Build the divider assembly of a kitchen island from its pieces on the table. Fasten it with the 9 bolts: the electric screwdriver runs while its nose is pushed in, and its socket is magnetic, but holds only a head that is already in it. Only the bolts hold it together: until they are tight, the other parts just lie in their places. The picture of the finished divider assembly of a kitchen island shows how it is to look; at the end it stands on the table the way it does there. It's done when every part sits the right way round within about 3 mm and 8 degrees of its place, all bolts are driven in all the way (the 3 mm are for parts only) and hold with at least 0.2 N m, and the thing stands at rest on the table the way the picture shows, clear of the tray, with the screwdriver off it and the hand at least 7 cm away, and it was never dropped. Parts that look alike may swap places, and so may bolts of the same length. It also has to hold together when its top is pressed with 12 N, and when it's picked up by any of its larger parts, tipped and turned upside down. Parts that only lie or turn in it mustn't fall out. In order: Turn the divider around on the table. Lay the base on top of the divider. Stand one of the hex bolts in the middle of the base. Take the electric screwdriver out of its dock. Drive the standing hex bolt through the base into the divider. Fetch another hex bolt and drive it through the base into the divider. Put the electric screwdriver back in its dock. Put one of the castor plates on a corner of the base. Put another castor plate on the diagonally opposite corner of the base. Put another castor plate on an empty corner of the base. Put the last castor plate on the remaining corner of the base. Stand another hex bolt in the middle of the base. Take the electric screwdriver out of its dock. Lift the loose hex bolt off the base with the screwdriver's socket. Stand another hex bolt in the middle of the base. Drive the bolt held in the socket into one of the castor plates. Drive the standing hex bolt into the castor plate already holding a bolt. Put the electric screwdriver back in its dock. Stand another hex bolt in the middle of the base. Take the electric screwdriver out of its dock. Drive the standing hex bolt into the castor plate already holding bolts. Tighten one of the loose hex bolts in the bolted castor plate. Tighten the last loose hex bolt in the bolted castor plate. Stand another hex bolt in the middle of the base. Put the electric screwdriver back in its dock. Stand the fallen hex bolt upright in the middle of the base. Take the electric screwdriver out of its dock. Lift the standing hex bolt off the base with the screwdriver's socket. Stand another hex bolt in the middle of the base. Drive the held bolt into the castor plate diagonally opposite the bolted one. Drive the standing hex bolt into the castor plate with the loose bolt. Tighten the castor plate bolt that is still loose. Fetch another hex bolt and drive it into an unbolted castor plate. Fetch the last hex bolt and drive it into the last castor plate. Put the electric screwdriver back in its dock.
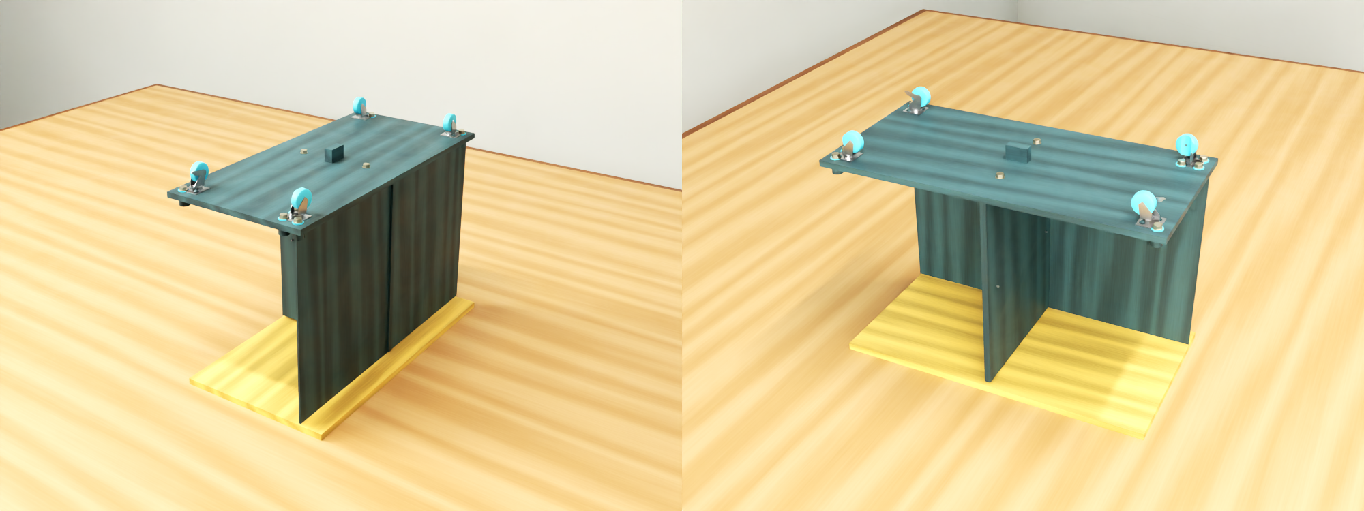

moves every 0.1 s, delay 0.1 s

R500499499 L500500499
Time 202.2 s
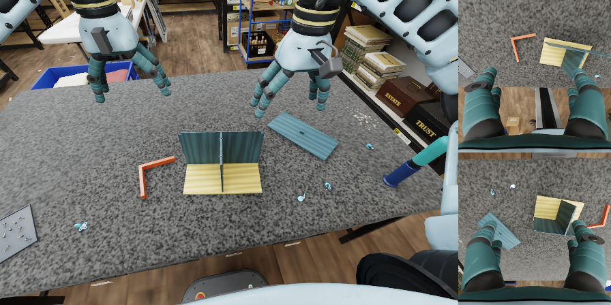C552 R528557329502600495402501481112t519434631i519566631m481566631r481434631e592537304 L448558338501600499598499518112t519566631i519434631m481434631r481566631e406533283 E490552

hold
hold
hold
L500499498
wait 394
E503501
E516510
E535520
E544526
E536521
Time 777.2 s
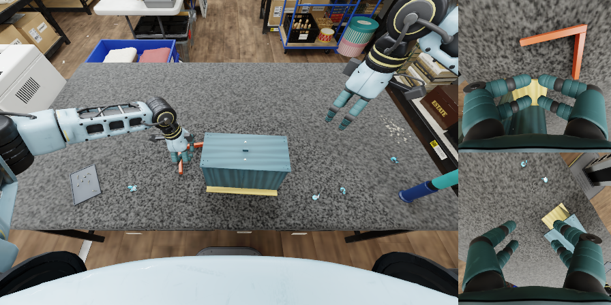C558 R571584333504600497430501428056t518464631i519536631m481536631r481464631e616547274 L461647338516599500505500600008t519512609i519488609m481488609r481512609e399562291 E500558

L487494493
L476489487
L464483481
L456481477
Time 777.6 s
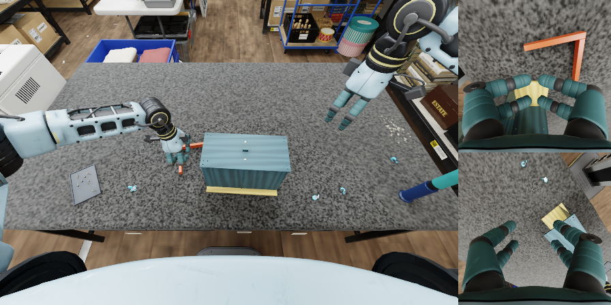C558 R571584333504600497430501428056t518464631i519536631m481536631r481464631e616547274 L457645336516599500505499600008t519512609i519488609m481488609r481512609e396561289 E500558

L450483476
L449489475500499501500t500501500i500499500m500498500r500501500
L449497475500496502500
L449507475500493503500t500503500i500497500m500497500r500503500
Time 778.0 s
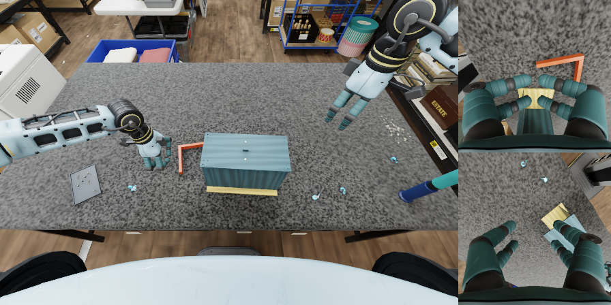C558 R571584333504600497430501428056t518464631i519536631m481536631r481464631e617547274 L442640329516599501505499600009t519512609i519488609m481488609r481512609e385557278 E500558

L450517475499490504500
L451524475499489505500t500503500i500497500m500497500r500503500
L453528476499488505500t500502500
L458528478500489505500t500502500i500498500m500498500r500502500
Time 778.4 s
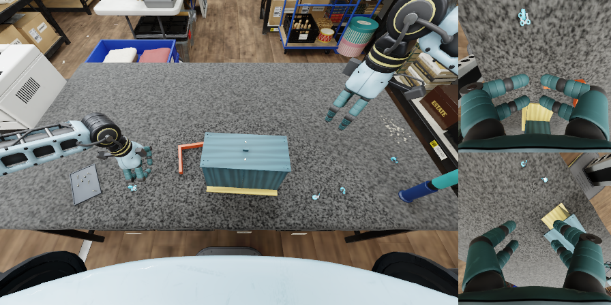C558 R571584333504600497430501428056t518464631i519536631m481536631r481464631e617547274 L426645321512599502494499600014t519515609i519485609m481485610r481515609e378556266 E500558

L466523482500491504500
L476516487500493503500
hold
hold
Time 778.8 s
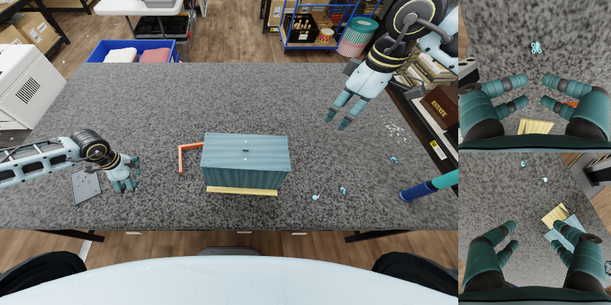C558 R571584333504600497430501428056t518464631i519536631m481536631r481464631e617547274 L415653316508600502484499599017t519517609i519483609m481483610r481517610e375557259 E500558

hold
hold
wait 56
L499500499500505500500
L497501499500513500500
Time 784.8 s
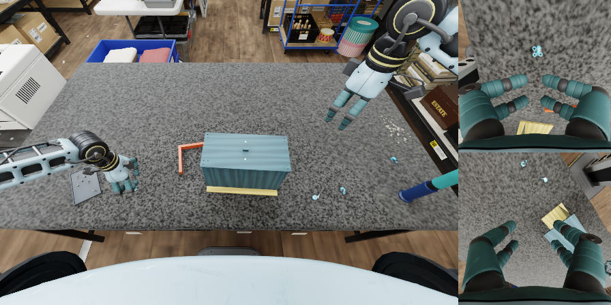C558 R571584333504600497430501428056t518464631i519536631m481536631r481464631e617547274 L414653316507600502483499599017t519517609i519483609m481483610r481517610e375557258 E500558

L494502499500523499500
L492503499500534499500
L491504499500541499500e501498504
L491505498500546499500
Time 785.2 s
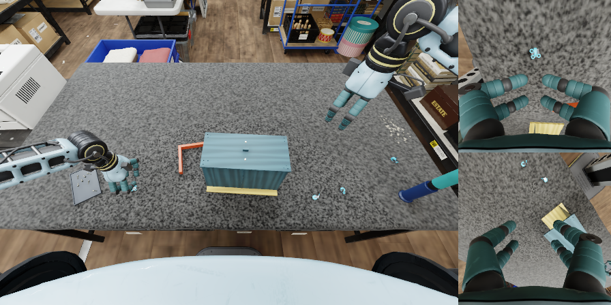C558 R571584333504600497430501428056t518464631i519536631m481536631r481464631e617547274 L413654316508600501504499600017t519517609i519483609m481483610r481517610e375557258 E500558

L491505498500548499500
L491506498500549499500
L491505499500549499500
L492505499500549499500
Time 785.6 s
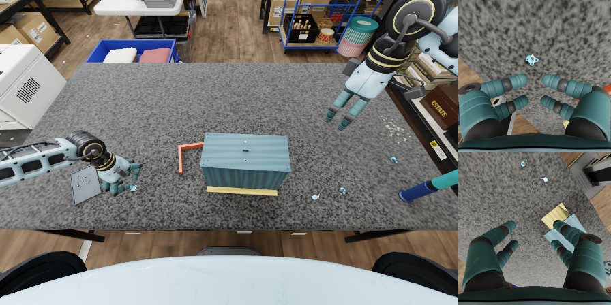C558 R571584333504600497430501428056t518464631i519536631m481536631r481464631e617547274 L410656315508600496553499585017t519517609i519483609m481483610r481517610e375557260 E500558

L492505499499548499500
L491505498499548500500
L491505498499549500500
L491506499499549500500e503500509
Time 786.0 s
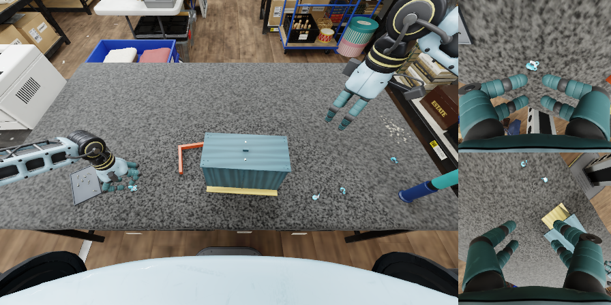C558 R571584333504600497430501428056t518464631i519536631m481536631r481464631e617547274 L407658315506599491589499546017t519517609i519483609m481483610r481517610e376558262 E500558

L491506499499549500500
L491506499499549500500
L491505498499549500500
L491505498499549500500
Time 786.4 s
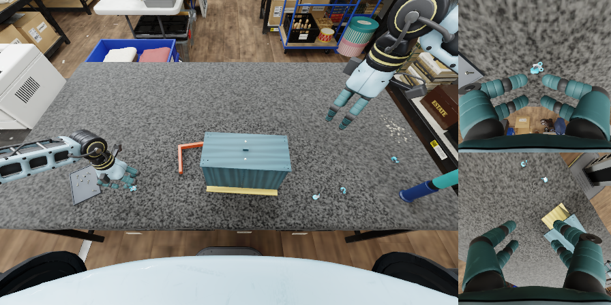C558 R571584333504600497430501428056t518464631i519536631m481536631r481464631e617547274 L404659314501599488600499494017t519517609i519483609m481483610r481517610e377557264 E500558

L492505498499548501500
L492505498499548501500
L492505498499549501500
L491505498499549501500
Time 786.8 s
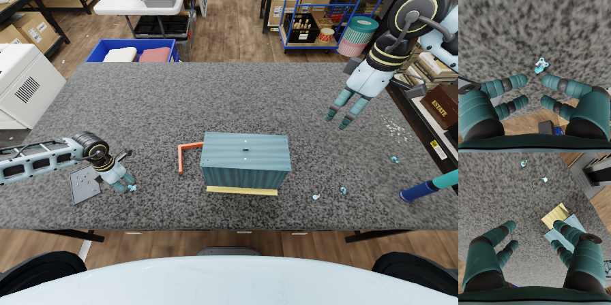C558 R571583333504600497430501428056t518464631i519536631m481536631r481464631e617547274 L401661314494599488583499444017t519517609i519483609m481483610r481517610e377558264 E500558

L491505498500548501500e500497499
L491505497500547501500
L493508497500539501500
L495514497500527501500
